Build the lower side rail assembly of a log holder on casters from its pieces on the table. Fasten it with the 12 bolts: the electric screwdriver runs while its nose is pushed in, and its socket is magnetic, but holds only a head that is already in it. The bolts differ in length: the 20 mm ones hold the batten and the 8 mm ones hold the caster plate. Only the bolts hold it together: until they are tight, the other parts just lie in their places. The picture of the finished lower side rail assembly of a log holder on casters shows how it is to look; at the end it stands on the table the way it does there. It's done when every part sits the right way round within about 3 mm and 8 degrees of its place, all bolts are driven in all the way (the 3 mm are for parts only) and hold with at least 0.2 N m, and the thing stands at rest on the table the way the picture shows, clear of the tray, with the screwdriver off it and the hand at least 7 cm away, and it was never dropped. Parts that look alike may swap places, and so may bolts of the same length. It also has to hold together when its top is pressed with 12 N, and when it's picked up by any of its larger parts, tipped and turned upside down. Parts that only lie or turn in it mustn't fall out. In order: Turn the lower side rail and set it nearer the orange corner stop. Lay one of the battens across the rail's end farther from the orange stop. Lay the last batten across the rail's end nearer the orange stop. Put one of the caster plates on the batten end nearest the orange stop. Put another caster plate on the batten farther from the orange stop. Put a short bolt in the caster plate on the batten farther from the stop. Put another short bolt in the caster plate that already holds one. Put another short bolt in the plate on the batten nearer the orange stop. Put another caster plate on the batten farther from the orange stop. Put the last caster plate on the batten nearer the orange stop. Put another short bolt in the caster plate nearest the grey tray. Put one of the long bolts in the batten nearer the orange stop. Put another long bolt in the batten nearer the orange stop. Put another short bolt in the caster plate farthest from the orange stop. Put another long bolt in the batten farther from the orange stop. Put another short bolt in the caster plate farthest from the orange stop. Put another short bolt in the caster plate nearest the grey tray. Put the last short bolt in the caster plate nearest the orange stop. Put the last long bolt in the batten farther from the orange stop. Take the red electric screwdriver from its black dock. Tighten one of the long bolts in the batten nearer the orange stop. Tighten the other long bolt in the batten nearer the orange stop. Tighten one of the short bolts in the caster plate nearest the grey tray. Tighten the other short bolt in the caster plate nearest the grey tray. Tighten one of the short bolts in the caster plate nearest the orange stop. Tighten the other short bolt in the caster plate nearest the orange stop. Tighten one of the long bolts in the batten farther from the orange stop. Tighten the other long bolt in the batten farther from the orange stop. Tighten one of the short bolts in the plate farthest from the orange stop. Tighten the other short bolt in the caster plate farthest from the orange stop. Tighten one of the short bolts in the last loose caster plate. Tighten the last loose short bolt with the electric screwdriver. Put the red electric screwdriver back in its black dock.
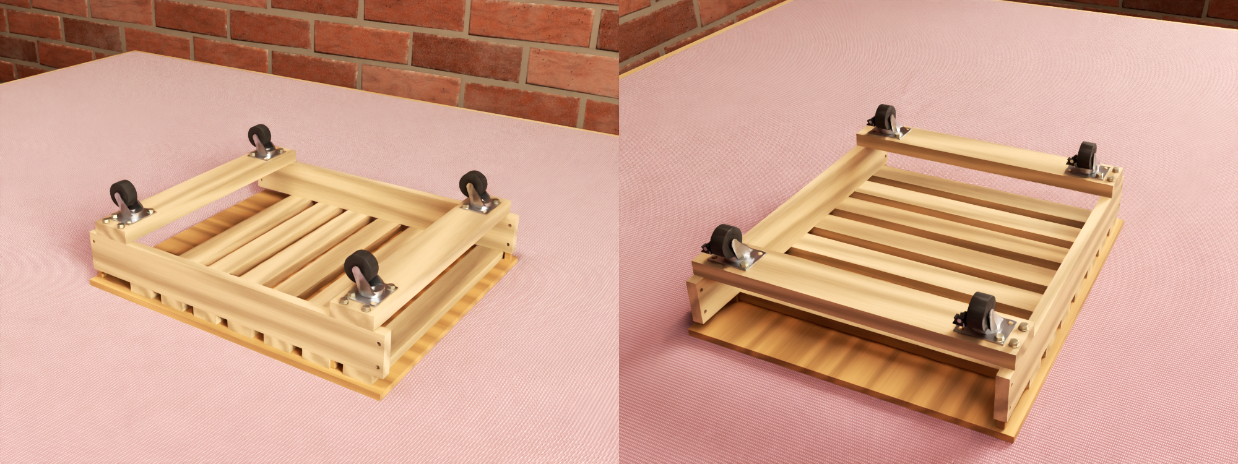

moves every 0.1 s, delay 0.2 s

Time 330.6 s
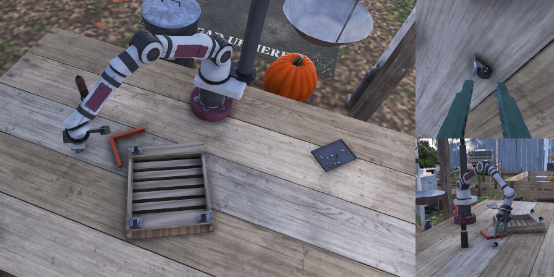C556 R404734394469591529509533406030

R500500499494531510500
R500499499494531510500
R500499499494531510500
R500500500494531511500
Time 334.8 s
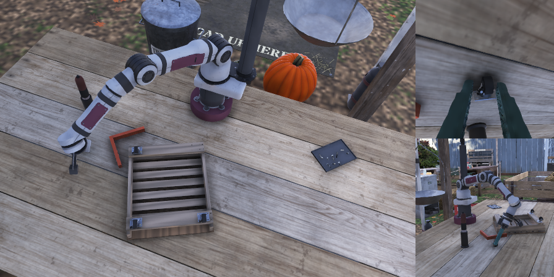C556 R403742399478586545403476498030

hold
hold
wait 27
R500498500
R500496500
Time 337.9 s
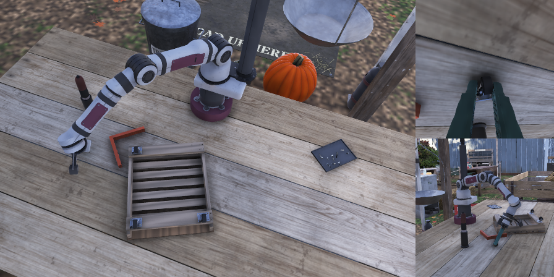C556 R403742399478586545403476498019

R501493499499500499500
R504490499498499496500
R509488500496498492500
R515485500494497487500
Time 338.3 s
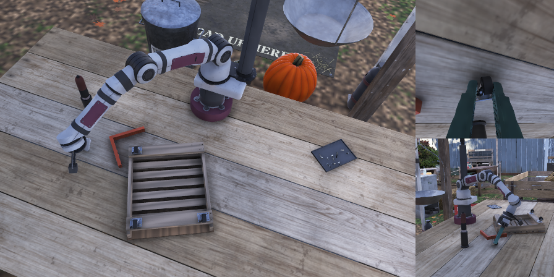C556 R404740398479587544403477498019

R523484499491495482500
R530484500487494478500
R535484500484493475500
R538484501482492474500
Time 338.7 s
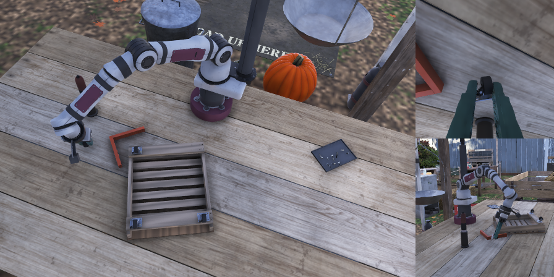C556 R412734398495594533400498492020

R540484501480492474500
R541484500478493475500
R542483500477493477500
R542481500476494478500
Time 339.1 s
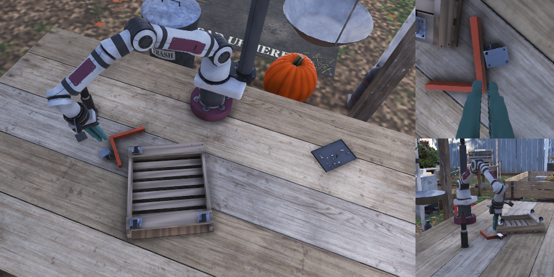C556 R428727399528595509408530476001

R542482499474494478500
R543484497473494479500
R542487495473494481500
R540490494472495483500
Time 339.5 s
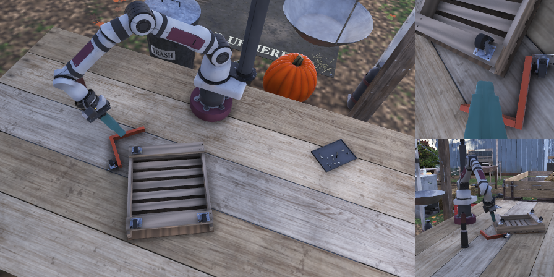C556 R446719400557580481423544454000

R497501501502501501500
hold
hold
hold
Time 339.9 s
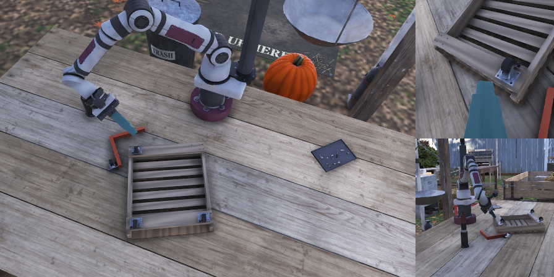C556 R452717399565571472429544445000

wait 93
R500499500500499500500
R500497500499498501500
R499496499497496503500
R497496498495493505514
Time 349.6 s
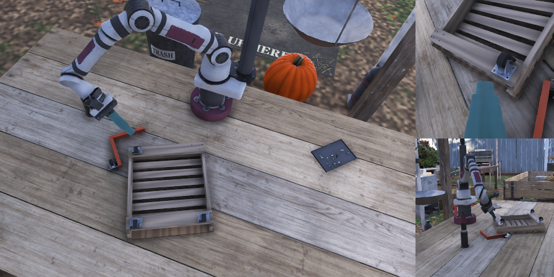C556 R452717399565571473429544445000

R496497497492488508506
R495498497489483511507
R494499496487479513500
R494500495486477514504
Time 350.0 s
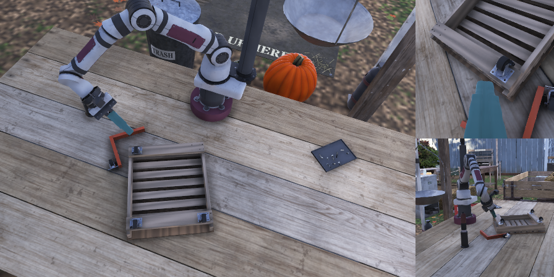C556 R451716398562574475433534434003

R493502495485475515500
R493504495486474514504
R493504495487474514500
R493504494487474514500
